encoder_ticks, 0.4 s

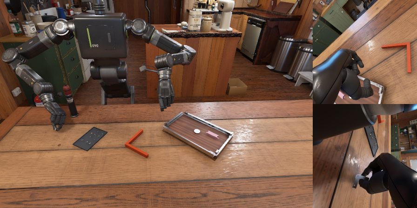R joints 35 62 -69 112 29 -29 -11, 429 -224 25, 49 -19 -85, 35 94 0, 0, tips 16 38 124, 16 56 125, 7 45 63, -10 43 56, -22 42 51. L joints 33 61 -33 113 47 -71 37, 474 328 163, 0 0 -100, -100 1 0, 19, tips 17 -23 106, 17 -71 107, 6 -44 74, -10 -40 66, -21 -39 60. Torso joints 320. Base. Camera 1202 259 658, -84 5 -54, 6 100 0
2442,2749,1267,3327,2380,1713,1917,0,16,38,124,16,56,125,7,45,63,-10,43,56,-22,42,51,2424,2746,1674,3332,2577,1240,2472,19,17,-23,106,17,-71,107,6,-44,74,-10,-40,66,-21,-39,60,320,0,0,2048

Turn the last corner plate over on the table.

2434,2745,1270,3320,2366,1718,1922,0,17,45,121,17,48,122,7,45,63,-10,43,56,-21,42,51,2424,2746,1673,3332,2577,1240,2472,19,17,-23,106,17,-71,107,6,-44,74,-10,-41,66,-21,-39,60,320,0,0,2048
